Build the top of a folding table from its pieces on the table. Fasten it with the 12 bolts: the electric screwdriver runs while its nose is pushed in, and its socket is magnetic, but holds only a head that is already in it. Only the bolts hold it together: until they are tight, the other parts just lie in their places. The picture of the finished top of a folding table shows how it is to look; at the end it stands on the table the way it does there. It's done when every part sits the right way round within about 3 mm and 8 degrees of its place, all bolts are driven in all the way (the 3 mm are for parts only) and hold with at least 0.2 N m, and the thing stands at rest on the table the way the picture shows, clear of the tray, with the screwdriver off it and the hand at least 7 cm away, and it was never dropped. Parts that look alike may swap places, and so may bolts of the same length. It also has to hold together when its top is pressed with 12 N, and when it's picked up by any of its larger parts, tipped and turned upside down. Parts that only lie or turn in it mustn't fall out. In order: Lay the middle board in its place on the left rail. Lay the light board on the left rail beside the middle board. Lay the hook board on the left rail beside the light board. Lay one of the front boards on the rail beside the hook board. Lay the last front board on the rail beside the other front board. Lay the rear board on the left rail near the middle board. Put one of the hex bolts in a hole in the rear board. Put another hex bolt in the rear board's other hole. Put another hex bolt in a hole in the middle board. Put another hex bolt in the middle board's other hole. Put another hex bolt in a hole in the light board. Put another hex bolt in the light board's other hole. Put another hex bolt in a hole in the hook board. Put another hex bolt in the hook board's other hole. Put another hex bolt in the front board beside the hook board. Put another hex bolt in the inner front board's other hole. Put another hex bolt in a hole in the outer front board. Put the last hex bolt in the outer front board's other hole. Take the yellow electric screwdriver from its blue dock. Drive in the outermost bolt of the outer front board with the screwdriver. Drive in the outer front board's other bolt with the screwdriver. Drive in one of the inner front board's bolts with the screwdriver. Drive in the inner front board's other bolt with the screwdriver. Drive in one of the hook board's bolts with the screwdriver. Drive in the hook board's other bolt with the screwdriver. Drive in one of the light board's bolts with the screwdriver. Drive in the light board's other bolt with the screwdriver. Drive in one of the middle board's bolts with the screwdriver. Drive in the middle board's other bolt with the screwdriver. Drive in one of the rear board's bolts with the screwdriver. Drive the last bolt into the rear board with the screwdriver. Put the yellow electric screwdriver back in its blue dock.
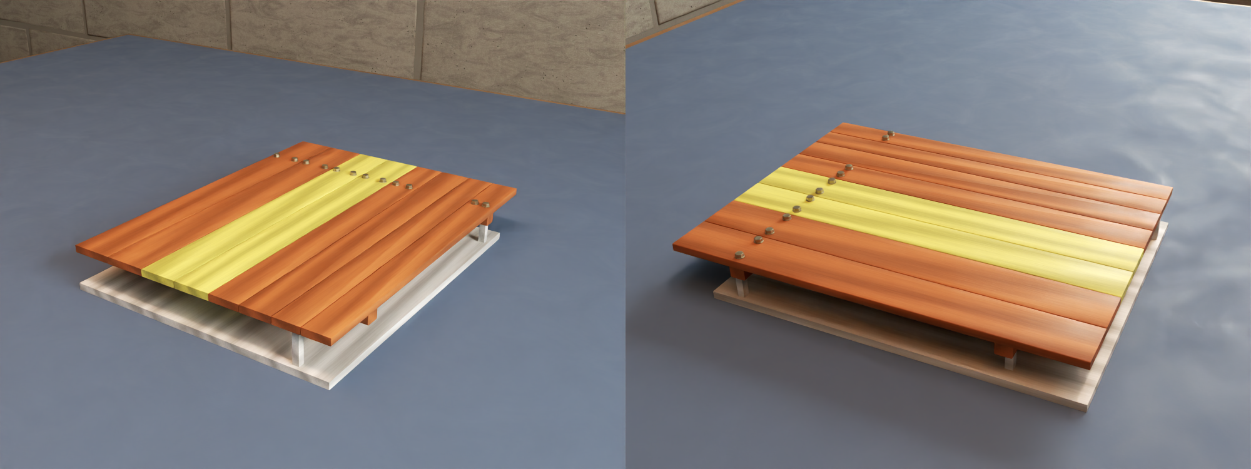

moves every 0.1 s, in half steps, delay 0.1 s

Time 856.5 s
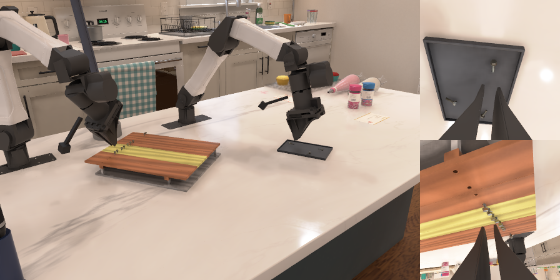C522 R429598483531577556413500548010 L564611511510599494555500584014

L501498502502504509500
L500500500501502504497
L500504500500502503500
hold
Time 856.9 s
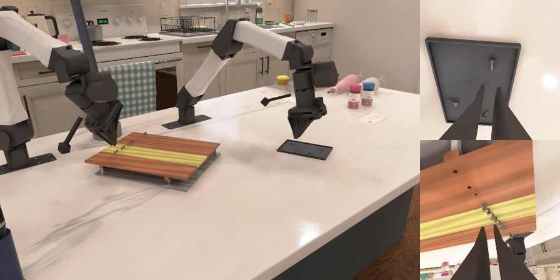C522 R429598483531577556412500548010 L564609511506600495557501582014

hold
hold
hold
L493512504502502506503
hold
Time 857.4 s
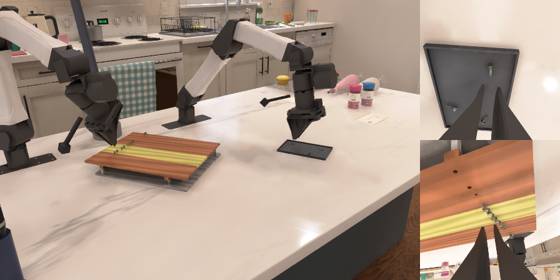C522 R429598483531577556413500548010 L564609510506600494557501582014

L495510507503500503497
hold
L500504503
hold
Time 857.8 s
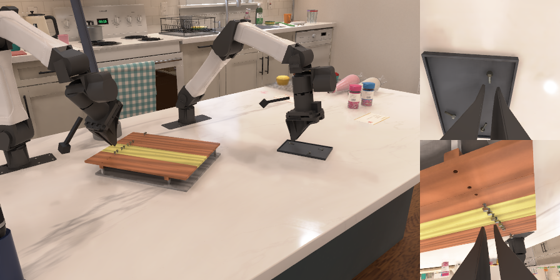C522 R429598483531577556413500548010 L563610511505600496558501582012

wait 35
L500502500500496500500
L501508502502490499500
L500514500503482497500
L500518500503476497500
L504520502504474499500
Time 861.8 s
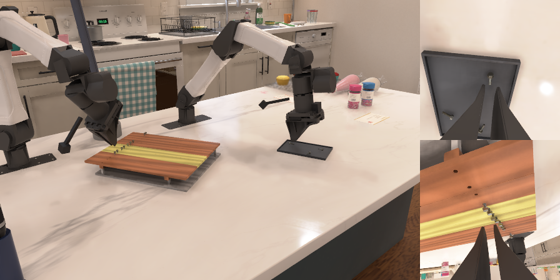C522 R429598483531577556413500548010 L563611511506600497553500585012

L503520497503480500500
L502518499502488499500
L501516502502494499500
hold
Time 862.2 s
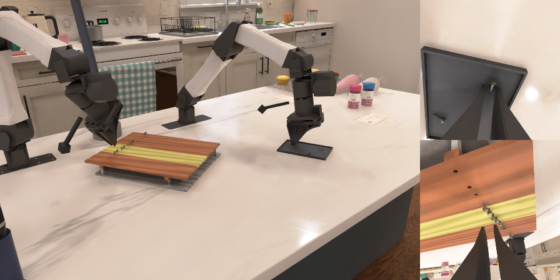C522 R429598483531577556412500548010 L563614511507600499541498591012

L501516502
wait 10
L503514503
L500510503501500502500
L498508501501500502497
hold
hold
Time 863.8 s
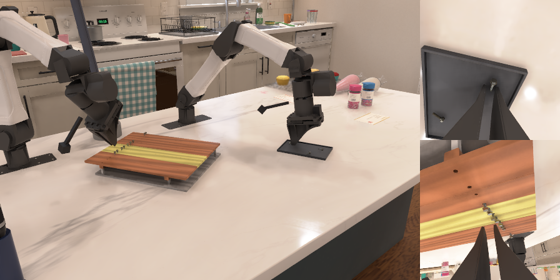C522 R429598483531577556413500548010 L563613511507600498541499591009

L498508504501500502497
hold
L498508504503500500497
hold
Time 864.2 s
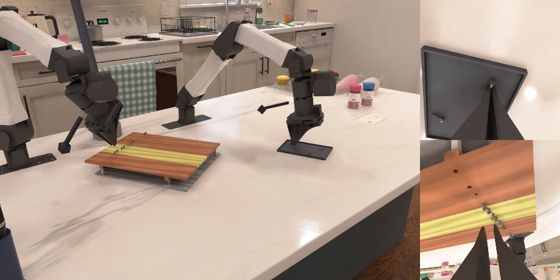C522 R429598483531577556413500548010 L563613511507600499541499591002

hold
L500508503501500502507
hold
hold
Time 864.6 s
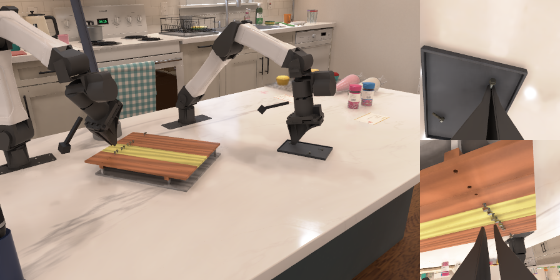C522 R429598483531577556413500548010 L563614511507600499541499591002

hold
hold
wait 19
R501494502502500499530
R507498499499500498500 L500510503
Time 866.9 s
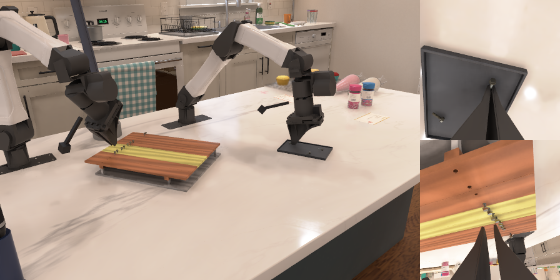C522 R429598483531577556413500549010 L563614511507600499541498591002

R517504498495500497500 L503514503501498502500
R535504488486504493500
R556502486478504487500 L503512503
R579494485475506480500 L503504500502500499500
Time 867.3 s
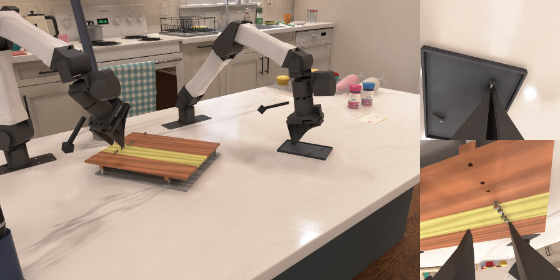C522 R434598481534579551413505550040 L564614511507600499540499592002

R595486487472510474500 L502490496500500497500
R604478492473514468500 L496480493497498500500
R608472500474514467500 L485476486494496502500
R606470509480516467500 L472474477487492506500
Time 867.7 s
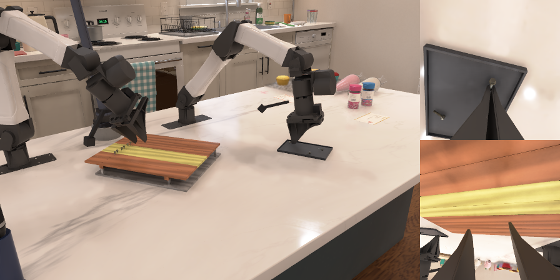C522 R452595480552579533421530553040 L563612510506600498540499592002

R608472518484518466500 L459474461479488510500
R604478529490520464500 L442478447473480515500
R604484535493520464500 L424484436466474522500
R596484541497520466500 L408486436462470530500
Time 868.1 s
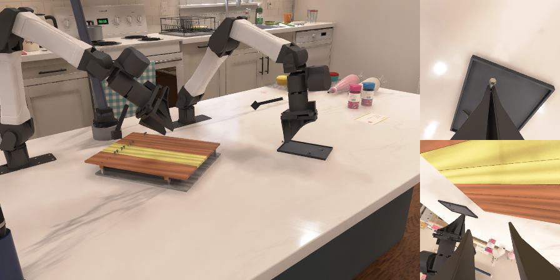C522 R473590483573566518438552558040 L554609502500599484529516594002

R583488542502518469500 L399486444465470536500
R568492536503514473500 L394480454469472540500
R555500527503510482500 L390472460470474542500
R538504517 L389462469473476545500
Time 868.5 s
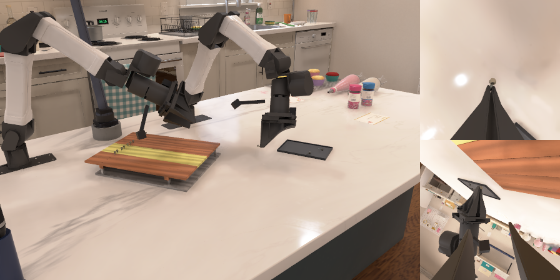C522 R489589491586550509457563565040 L532606491480588457500544590002

R526504509 L387458479472478548500
R515502505500500497500 L390454489476480549500
L394454499479482552500
L405454506482488550500
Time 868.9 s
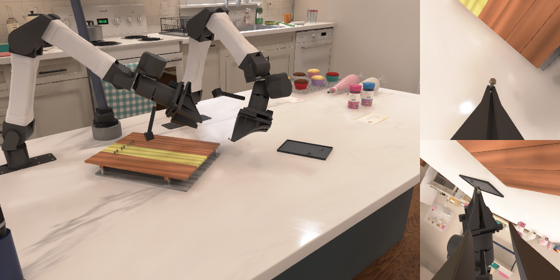C522 R492589492587549509458563565040 L513599488463572441474553581002

L414460513487492546500
L435468514490494535500
L456480514494496524500
L475488508498498513500
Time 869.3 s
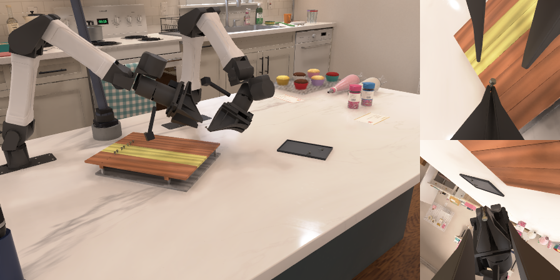C522 R492589492587548509458563565040 L497592490448553433454549574002

hold
L494496502
hold
L496496501498502501500
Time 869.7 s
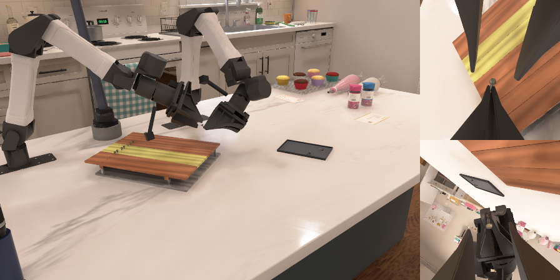C522 R492589492587548509458563565040 L496592491448552433453548574002

hold
L496496498
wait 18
R504502502
R507502502499500498500
R510502502
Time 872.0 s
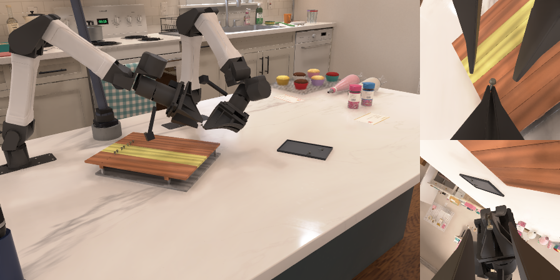C522 R492589492587548509458563565040 L495592491447552433453548574002

R511502501499500498500
R513502502
R513502502497500500500
hold
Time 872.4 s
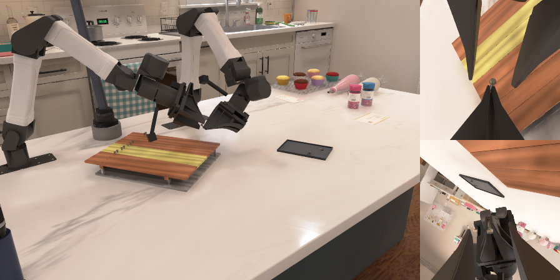C522 R494590492587548508458564565040 L495592491447552433453548574002

R506500500499500498500
hold
hold
hold
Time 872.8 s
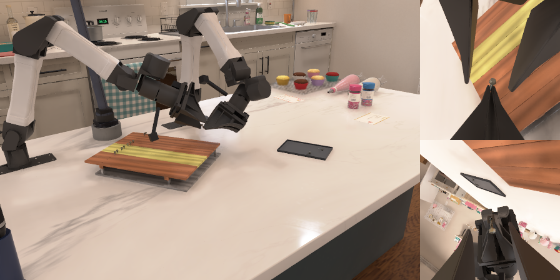C522 R494589492588548508459564565040 L495592491447552433453548574002

R500504500
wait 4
R500500500
R500498500500500500460
R500498503
hold
hold
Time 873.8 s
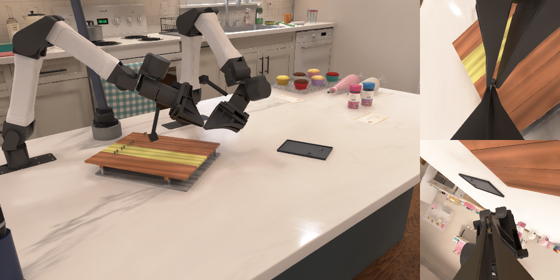C522 R494590492587548509458564565006 L496592491447552433453548574002

hold
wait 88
L497496500498500501515
L497496500498500501510
hold
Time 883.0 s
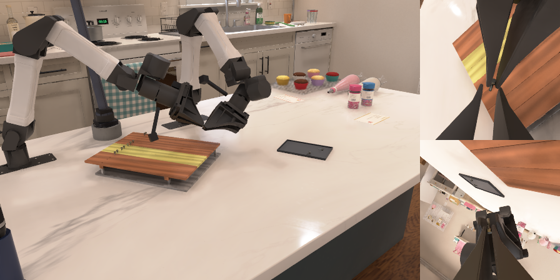C522 R494590492587548509458564565006 L496592491447552433453548574015

R496492495 L503494503
R488492489500504500500 L505488506497500500500
R470494484505508506500 L516490507498502491500
R452500475510514512500 L536500506498504483500
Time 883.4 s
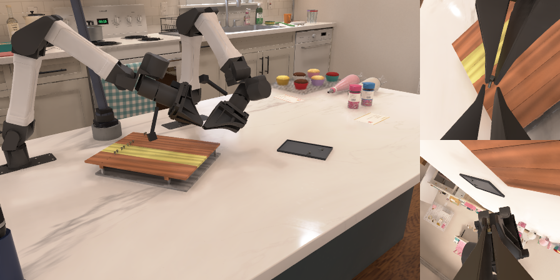C522 R493589492587548508459563565006 L496591492447552433453548574012

R432510464517522523500 L561512495497508469500
R415518457523530530500 L580524486496512456504
R401522453528538536500 L595534482497516447500
R391520454530542538500 L605540484497520442500
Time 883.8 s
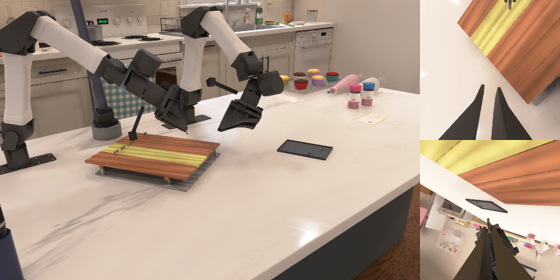C522 R479592485579562502461547579006 L509594490457562434471560575016

R387516460528544536500 L606542488502522441497
R382512464528546536500 L610542493503522439500
R382508473526546536500 L612538499506524442500
R381506478524548534500 L616536503508524445500
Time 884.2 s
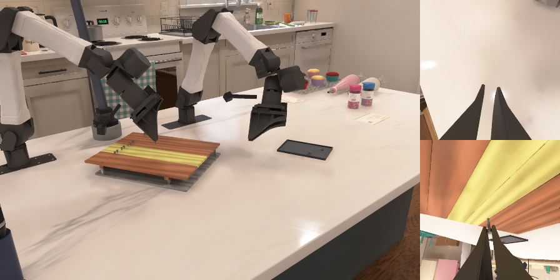C522 R455595476557582494482520596006 L532602488478577440513563577013

R380502487523546533500 L617534507511526446500
R383500493520546533500 L614532510514526449500
R402500497515538527500 L612530517516526452500
R426504500511530519500 L610526524518526453500
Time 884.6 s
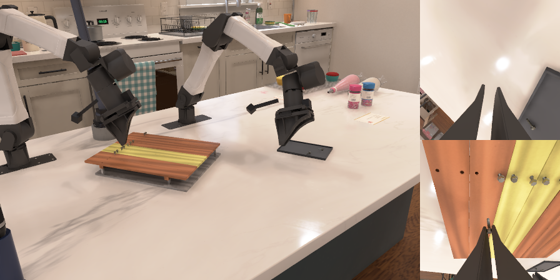C522 R433596474536593492509505599006 L555608489498586450547545576013

R455510499508518512500 L607522529519526455500
R477516498504510507500 L601520532522524458500
R490514498 L590516531521522463500
L574510528518518472500
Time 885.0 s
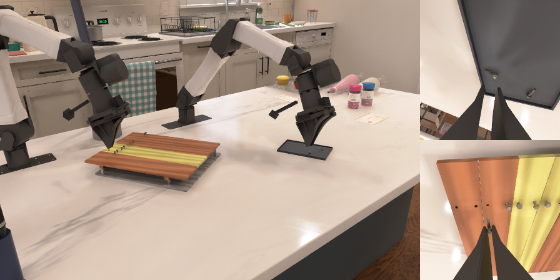C522 R427598474530595492517503599006 L573611494514591460567521571013

L557506520514514480500
R499504498 L537504513510510487500
L521504506
L510504505502502496500
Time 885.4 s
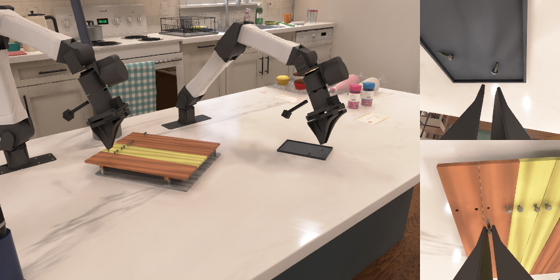C522 R427599474530595492517503599006 L582611498522591466575507566013

hold
hold
L503506503
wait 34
R500502500 L503504503
R501500502497500497500 L502500499500500497500
R503500500498500494500 L503504500
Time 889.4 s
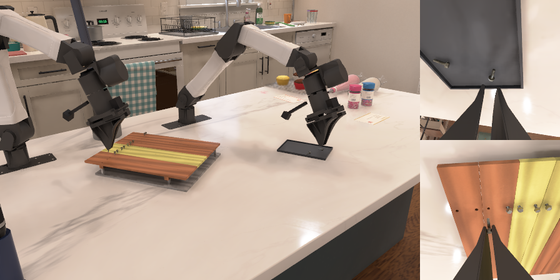C522 R427598475530595492517503599006 L582611497522591465576506565013

R503506500498500491500 L498510501
R503512500498500491500 L497514503
R501516502496500493500 L494516502503500500500
R501514502498500494500 L496514501
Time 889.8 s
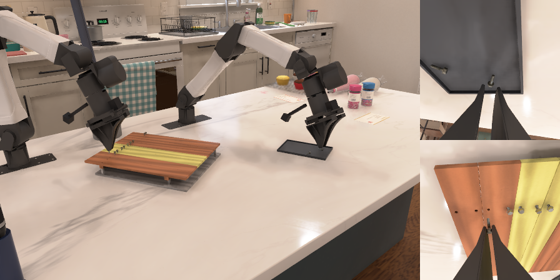C522 R428600475535593491517503599006 L582614498523591466576506565013

R501512502 L497510500
R500510500 L498512501501498502500
R500510500 L497512503
R500508500498500501500
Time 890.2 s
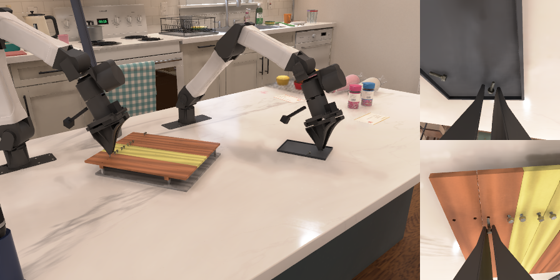C522 R428603475536593491517503599006 L582615498523591466575506566013

R502504496500500500500
R503502497
R505500503
R501500504
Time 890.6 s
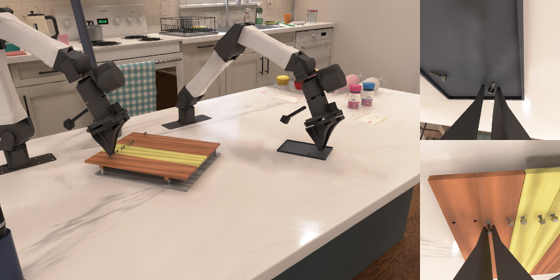C522 R428603475536593491517503599006 L582615497523591466575506565013

R498498504
R495496504
R494498500
R496500498
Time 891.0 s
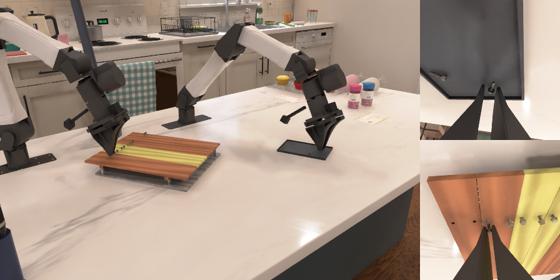C522 R428603475536593490517504599006 L582615498523591466575506565013

R500504497
R502504499
R501502502
R500500503499500496500
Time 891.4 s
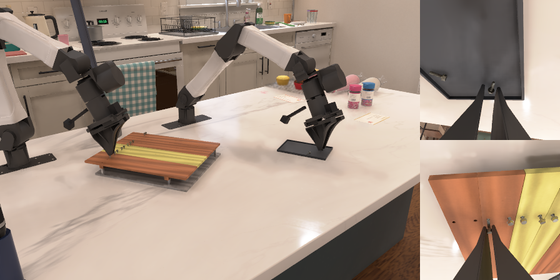C522 R428603475536593490517504599006 L582615497523591466575506565013

R500500503498500489500
R500498503496500483500
R501498502494500481500
R500500500495500478500
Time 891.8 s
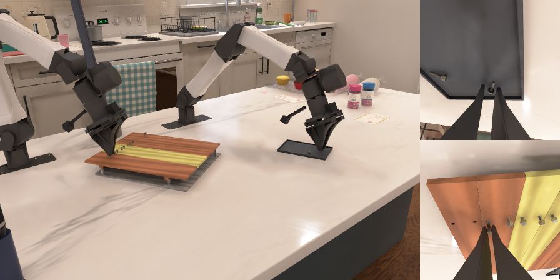C522 R428603475543589489517504598006 L582615498523591466575506565013

R500500500495500478500
R498502501496500483500
R498508501
R497510500
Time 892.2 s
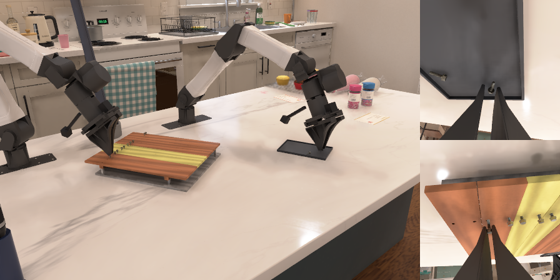C522 R428604475553583486517505598006 L582615498523591466575506566013

hold
hold
hold
hold
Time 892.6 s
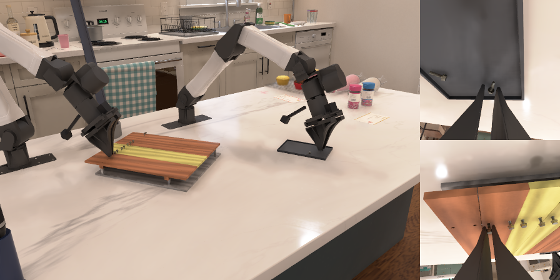C522 R428605475554583486518505598006 L582615497523591466575506565013

hold
hold
hold
hold
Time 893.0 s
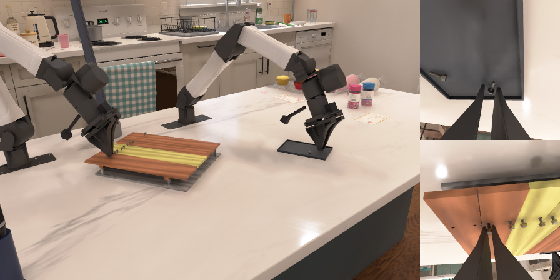C522 R428605475554583486518505598006 L582615498523591466575506565013

hold
hold
hold
hold
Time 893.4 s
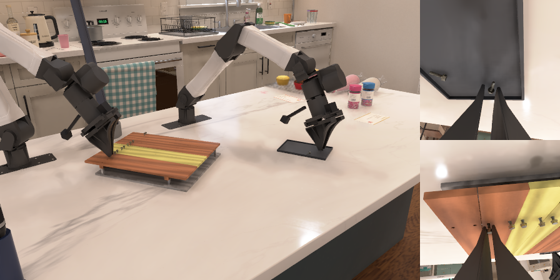C522 R428605475554583486518505598006 L582615498523591466575506565013

hold
hold
hold
L497512503
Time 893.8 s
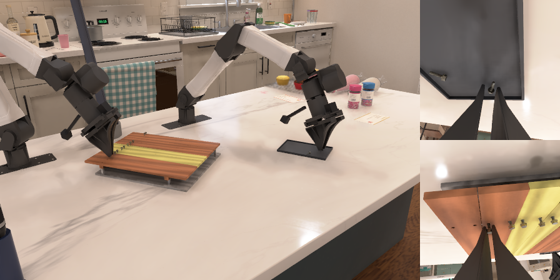C522 R428605475554583486518505598006 L582615498523591466575506565013

R500500500
R503498500499500498514 L498512501503500503500
R503498500499500498504
L499510498
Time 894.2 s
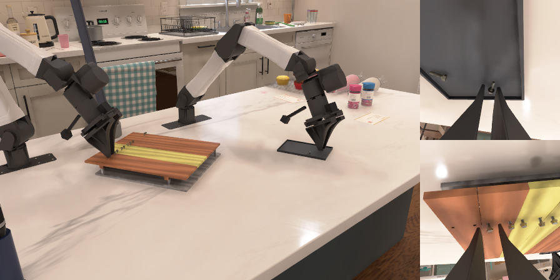C522 R428605475555583486518505598020 L582615498522591466575506566013

L500512500
L498516501
L497520500504500502500
L496524501
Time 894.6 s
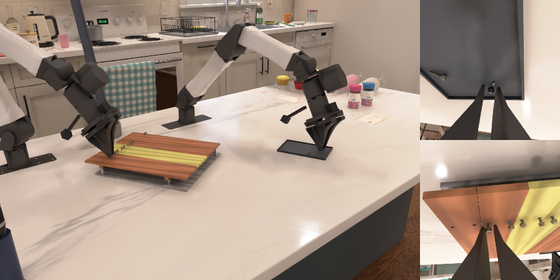C522 R428605475555583486517505598010 L582615498522591466575506566013

hold
hold
L497524503503500503500
hold
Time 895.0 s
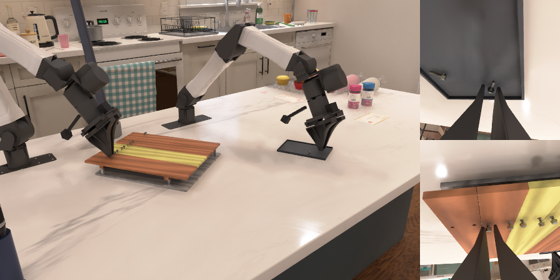C522 R428605475555583486517505598010 L582615498523591466575506566013

hold
hold
hold
hold
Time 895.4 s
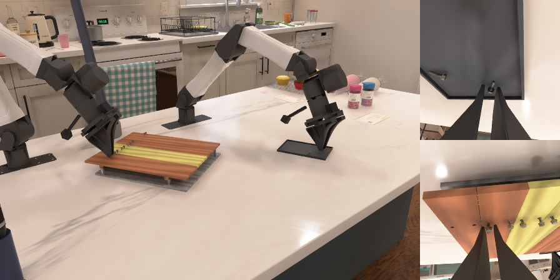C522 R428605475555583486517505598010 L582615497522591466575506566013

hold
hold
hold
L498522504
